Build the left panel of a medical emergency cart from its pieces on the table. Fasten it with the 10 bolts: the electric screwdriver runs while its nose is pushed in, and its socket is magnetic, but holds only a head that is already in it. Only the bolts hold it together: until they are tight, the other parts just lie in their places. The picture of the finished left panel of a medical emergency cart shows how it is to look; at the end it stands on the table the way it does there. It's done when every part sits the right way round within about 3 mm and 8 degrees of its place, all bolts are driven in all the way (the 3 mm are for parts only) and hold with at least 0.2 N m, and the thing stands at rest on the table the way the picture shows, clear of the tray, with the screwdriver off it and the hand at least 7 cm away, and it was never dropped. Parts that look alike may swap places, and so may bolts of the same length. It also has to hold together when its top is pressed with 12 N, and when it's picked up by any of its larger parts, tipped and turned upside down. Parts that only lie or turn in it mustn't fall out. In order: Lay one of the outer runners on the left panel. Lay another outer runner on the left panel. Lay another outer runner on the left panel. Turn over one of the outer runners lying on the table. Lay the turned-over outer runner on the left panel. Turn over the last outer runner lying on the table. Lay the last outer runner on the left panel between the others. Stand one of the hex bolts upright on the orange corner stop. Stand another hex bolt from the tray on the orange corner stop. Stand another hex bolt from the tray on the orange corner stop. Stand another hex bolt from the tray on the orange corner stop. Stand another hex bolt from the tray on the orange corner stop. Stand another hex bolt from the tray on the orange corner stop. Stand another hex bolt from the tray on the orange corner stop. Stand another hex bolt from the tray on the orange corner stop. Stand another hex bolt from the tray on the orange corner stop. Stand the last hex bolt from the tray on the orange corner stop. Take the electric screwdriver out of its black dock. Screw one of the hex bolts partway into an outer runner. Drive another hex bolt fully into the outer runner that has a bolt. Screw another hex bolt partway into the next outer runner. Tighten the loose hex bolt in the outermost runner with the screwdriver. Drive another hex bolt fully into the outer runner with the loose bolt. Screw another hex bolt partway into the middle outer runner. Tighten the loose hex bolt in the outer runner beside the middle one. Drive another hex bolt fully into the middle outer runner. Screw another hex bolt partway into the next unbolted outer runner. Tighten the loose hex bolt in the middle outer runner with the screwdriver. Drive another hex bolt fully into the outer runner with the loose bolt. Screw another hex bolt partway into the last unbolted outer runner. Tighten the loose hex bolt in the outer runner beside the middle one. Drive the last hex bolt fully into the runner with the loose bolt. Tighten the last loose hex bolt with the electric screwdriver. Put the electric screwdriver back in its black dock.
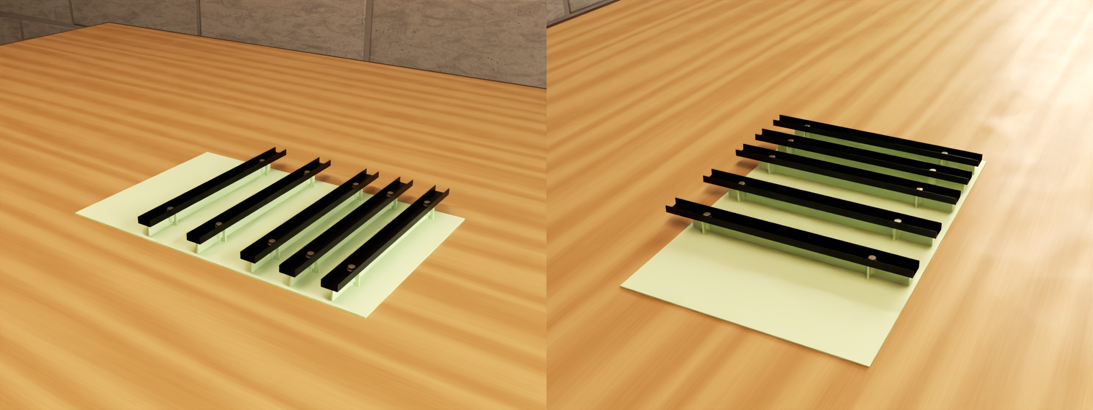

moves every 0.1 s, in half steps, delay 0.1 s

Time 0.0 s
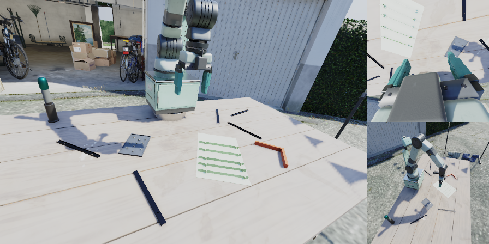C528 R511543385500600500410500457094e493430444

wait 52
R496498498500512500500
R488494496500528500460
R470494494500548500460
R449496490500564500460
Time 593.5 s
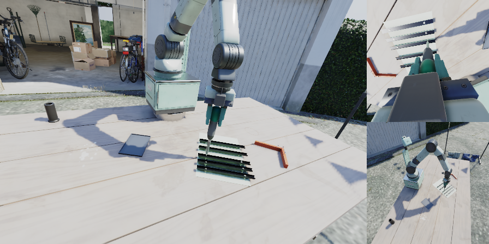C528 R535568380500600499401501513034e518446428

hold
hold
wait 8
R499504502
R497512501499500497500
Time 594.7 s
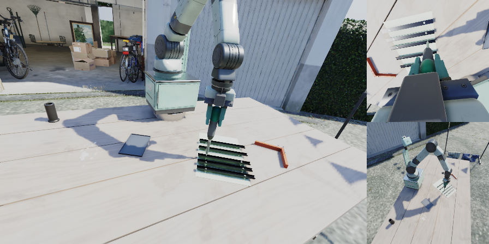C528 R534569380500600499401501513034e518446428

R497514501
hold
hold
R500498500
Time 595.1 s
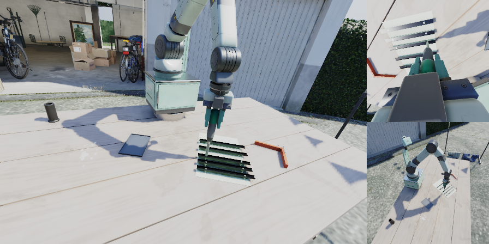C528 R534571380502600499401502513034e518447427

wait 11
R500500500
R500502500
hold
hold
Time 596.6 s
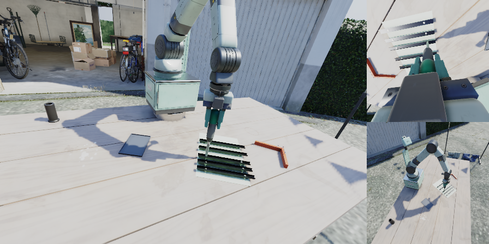C528 R534571380502600499401502513034e518447427

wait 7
R500502500
R499506502
R499508502
R499508502
R500508500
R500508500
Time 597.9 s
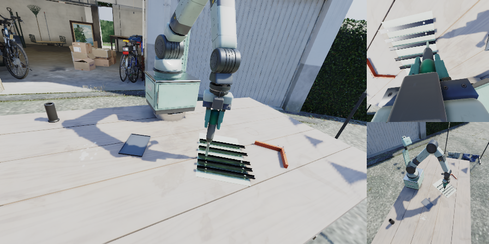C528 R534572380502600499401502513034e518447426

hold
R500508500
hold
R500506500
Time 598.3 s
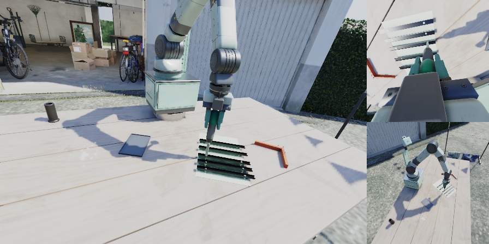C528 R534572380502600499401502513034e518448426

hold
hold
hold
hold
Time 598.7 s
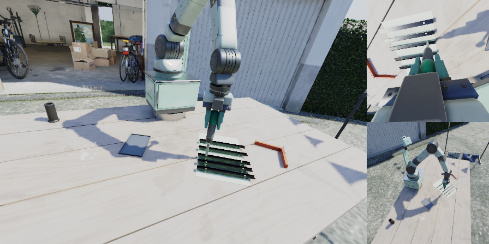C528 R534572380502600499401502513034e518448426

hold
hold
R500508500
hold
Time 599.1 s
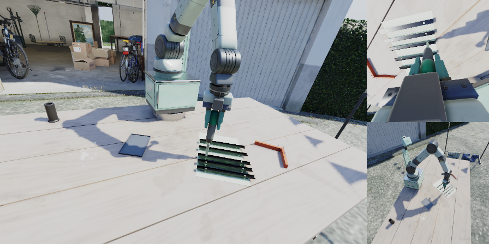C528 R534572380502600499401502513034e518448426

hold
R502506501
hold
R500508500
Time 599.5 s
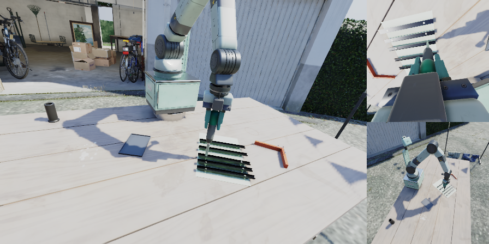C528 R534572380501600499401501513034e518448426

hold
hold
hold
R499508502
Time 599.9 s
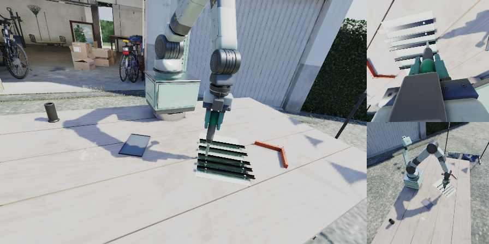C528 R534573380501600499401502513034e518448426

hold
hold
R500508500
hold
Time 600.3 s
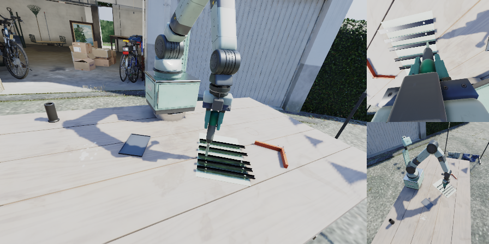C528 R534573380502600499401502513034e518448426

hold
hold
R501508503
hold
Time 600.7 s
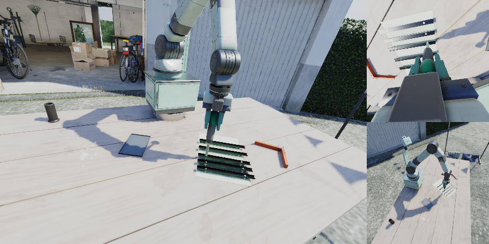C528 R534573380502600499401502513034e518448426

hold
hold
hold
hold
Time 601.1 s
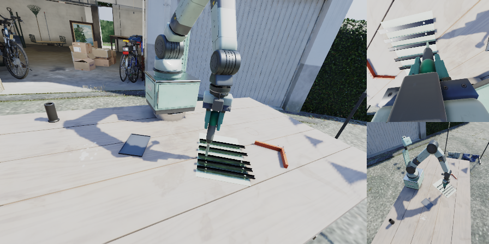C528 R534573380501600499401502513034e518448426

hold
hold
hold
hold
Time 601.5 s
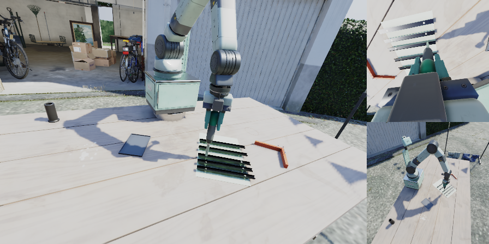C528 R534573380501600499401501513034e518448426

hold
hold
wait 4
R502506501500500500500
R506500501500500504500
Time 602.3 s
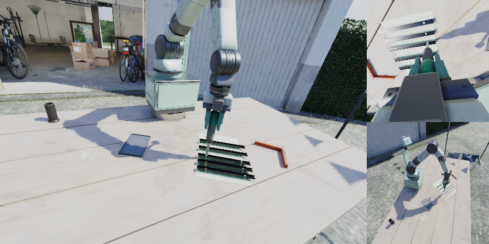C528 R534573380501600499401501513034e518448426

R515496501502500510500
R521498499502500514500
R523502498503500517500
R530506495504500520500
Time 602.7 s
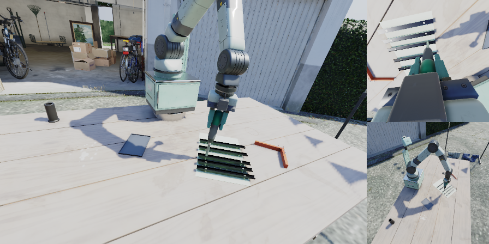C528 R538572380491600500401491513034e528451429

R534508495504500524500
R534510495502500523500
R531512496503500521500
R529512496503500521500
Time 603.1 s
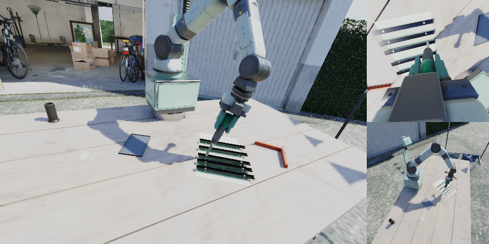C528 R544573379472596503405472513034e541461431

R525512499501500516500
R521510499501500512500
R517510497502500510500
R510506498503500504500
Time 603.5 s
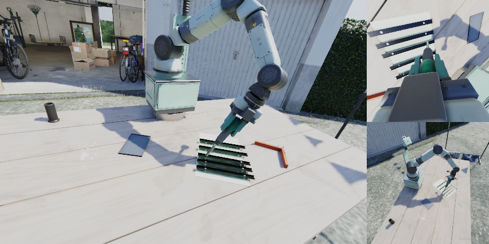C528 R549575378458590505410457512034e548470431

R503500499
R502496501
R502494501499500497500
hold
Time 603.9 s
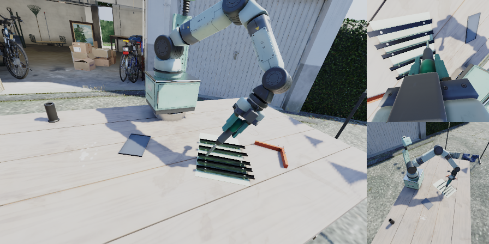C528 R550575378457590505411457512034e548469431

hold
hold
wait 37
R504482500
R508462502498502499500
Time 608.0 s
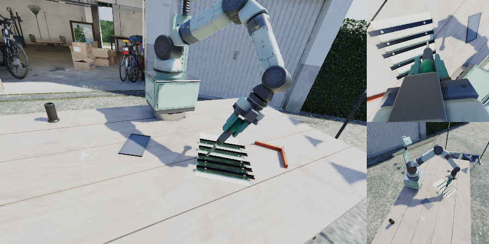C528 R550574378457590505411457512034e548468432

R524446505496510491500
R541438507492518485500
R558446509488520483500
R570460513490520484500
